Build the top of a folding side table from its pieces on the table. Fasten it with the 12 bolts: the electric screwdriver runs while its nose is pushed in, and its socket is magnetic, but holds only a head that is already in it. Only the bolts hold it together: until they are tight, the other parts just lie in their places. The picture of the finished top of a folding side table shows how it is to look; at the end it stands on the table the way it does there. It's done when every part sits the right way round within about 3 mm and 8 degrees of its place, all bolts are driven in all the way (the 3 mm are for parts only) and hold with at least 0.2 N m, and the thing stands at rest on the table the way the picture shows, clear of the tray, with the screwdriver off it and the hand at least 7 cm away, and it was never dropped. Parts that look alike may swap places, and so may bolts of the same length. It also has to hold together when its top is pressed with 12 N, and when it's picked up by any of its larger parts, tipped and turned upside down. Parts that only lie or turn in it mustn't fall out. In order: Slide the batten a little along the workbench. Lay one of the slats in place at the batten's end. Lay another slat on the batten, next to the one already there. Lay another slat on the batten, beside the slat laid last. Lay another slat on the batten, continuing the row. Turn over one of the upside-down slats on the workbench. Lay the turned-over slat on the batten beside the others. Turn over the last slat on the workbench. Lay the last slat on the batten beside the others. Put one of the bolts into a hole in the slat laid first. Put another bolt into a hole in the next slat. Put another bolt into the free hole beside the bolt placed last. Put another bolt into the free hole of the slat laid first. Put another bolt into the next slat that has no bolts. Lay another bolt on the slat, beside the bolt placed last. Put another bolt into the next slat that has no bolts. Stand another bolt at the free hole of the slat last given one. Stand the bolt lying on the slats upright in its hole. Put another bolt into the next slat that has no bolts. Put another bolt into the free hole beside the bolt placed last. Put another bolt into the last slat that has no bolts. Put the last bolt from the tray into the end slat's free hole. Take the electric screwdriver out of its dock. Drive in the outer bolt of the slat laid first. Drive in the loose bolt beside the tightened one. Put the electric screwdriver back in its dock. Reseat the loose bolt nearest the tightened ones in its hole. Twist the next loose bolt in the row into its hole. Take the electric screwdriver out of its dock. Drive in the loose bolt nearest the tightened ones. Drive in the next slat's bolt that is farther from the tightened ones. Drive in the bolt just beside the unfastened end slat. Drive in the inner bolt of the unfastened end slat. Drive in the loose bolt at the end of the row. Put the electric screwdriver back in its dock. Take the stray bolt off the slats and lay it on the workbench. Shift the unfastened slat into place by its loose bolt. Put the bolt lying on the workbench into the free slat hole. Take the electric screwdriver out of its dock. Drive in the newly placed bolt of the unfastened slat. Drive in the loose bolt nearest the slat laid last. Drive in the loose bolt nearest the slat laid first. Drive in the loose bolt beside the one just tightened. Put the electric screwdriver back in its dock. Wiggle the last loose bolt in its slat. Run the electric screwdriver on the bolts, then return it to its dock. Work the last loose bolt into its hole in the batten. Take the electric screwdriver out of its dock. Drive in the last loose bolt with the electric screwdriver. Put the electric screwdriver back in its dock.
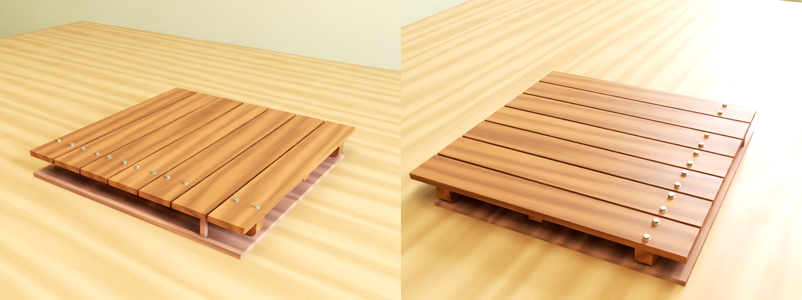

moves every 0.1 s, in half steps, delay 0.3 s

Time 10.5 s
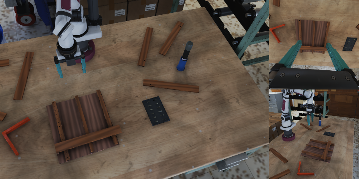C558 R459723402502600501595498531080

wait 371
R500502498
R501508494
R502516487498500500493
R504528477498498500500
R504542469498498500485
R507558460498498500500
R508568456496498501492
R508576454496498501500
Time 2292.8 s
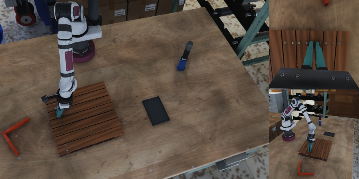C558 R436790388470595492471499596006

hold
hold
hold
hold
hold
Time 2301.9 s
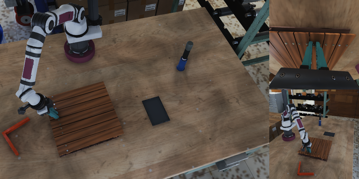C558 R435789388529595511470498595010

R500502500494500523500
R500502500492500526500
R500500500492500526500
hold
hold
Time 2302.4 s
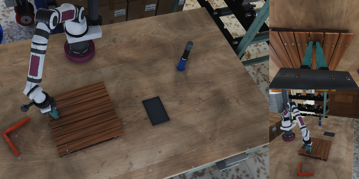C558 R435790388514599506470498595010

hold
hold
hold
R500500500500500502500
R502498502
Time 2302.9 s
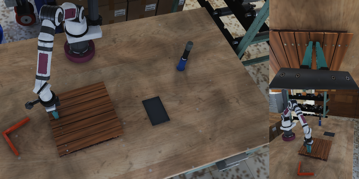C558 R435790388505600503470498595010

R505498503498500502500
R507498503499500504500
R507500503499500506500
R507500503499500506500
hold
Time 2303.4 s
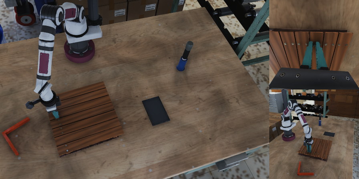C558 R435790388503600503470499596009

R500502502
R500504500
hold
hold
hold
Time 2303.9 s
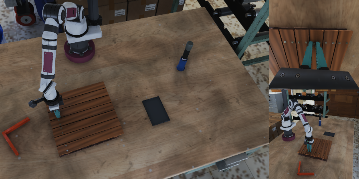C558 R436789389500600502471498596010

hold
hold
R500504500500500500490
hold
hold
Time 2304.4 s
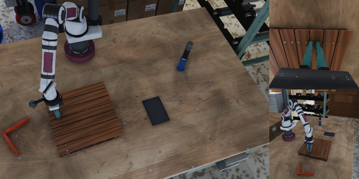C558 R436789389500600502471498596010

hold
hold
hold
hold
hold
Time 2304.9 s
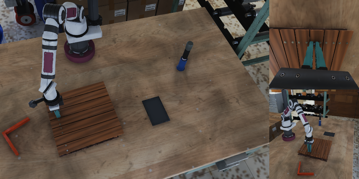C558 R436789389499600502471498596006

hold
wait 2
R500504502500500500500
R500504500498500502500
R500504500499500504500
R500504500499500506500
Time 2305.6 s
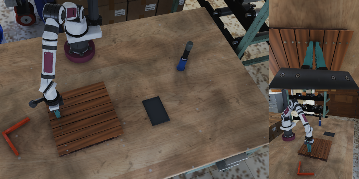C558 R436790389499600502471498596006

R500506500499500506500
R500506500497500507500
hold
R500506500499500504500
R500506502499500506500
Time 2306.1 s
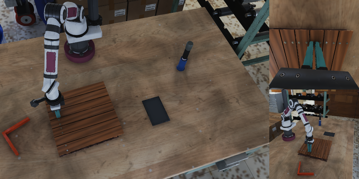C558 R436790388494600500471498596006

R500508502499500506500
R500508502499500504500
R500508502501500504500
R500506502501500506500
R500506502499500506500
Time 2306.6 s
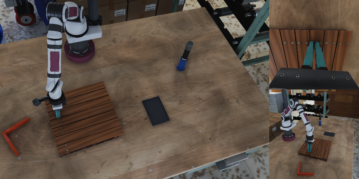C558 R436790388489599498471499596006

hold
R500506502499500506500
R500506502499500506500
R500506502499500506500
R500506502499500506500
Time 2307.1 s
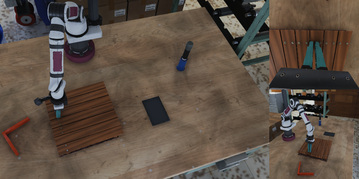C558 R436790388485599497471498596006

R500506502499500506500
R500506502499500506500
R500506502499500506500
R500506502499500506500
R500506502499498506500
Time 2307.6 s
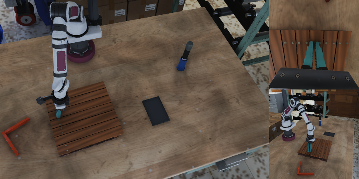C558 R436790388480598495471499596006

R500506502499498506500
R500506502501500506500
R500506502501500506500
R500506502499500506500
R500506500497500505500
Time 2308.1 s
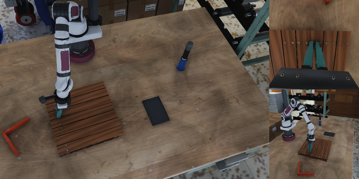C558 R436790388475597494471499596006

R500506500499500504500
hold
hold
R500506500500500502500
hold
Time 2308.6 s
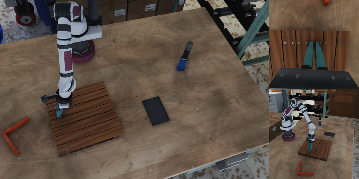C558 R436790389471595493472498596006

hold
R500506500502500500514
R500506500500498500504
hold
R500506500
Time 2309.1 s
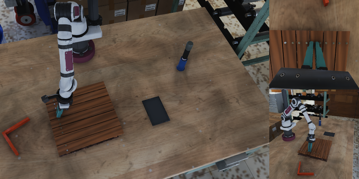C558 R436790389470595493472498596006

hold
hold
hold
hold
hold
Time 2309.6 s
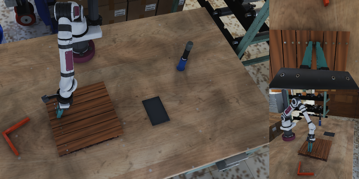C558 R436790389470595492471499596011

hold
R500506500502500498500
R500504500504500491500
R498504502505500485500
R498504502507502481500
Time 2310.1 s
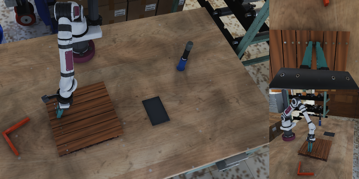C558 R436790389470595493471498596010

R498504500508502476500
R498502500508500474500
R500500500506500479500
R500500500502500489500
hold
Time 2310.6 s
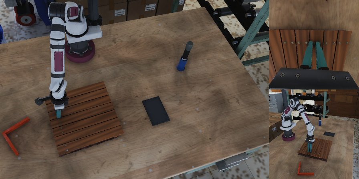C558 R436790389490599499471498596010

hold
hold
hold
R498498498502500498500
hold
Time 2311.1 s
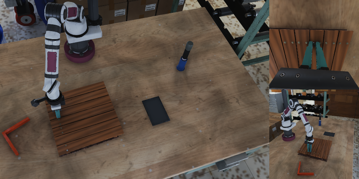C558 R436790389494600500471498596010

R496498499501500496500
R494498499501500494500
R493500497501500494500
R493502497
R496502499502500498500
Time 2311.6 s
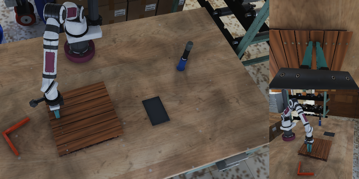C558 R435789388498600501471498596010

hold
hold
hold
hold
hold
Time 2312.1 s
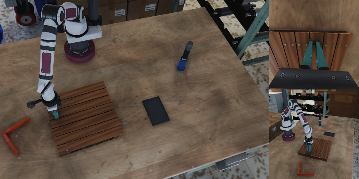C558 R435790388500600502471498596010

hold
hold
R500500500500500500490
hold
hold
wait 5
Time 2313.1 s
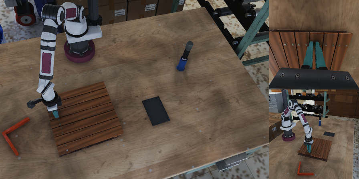C558 R435790388500600502471498596006

hold
hold
hold
R500502500500500498500
R500502500499500496500
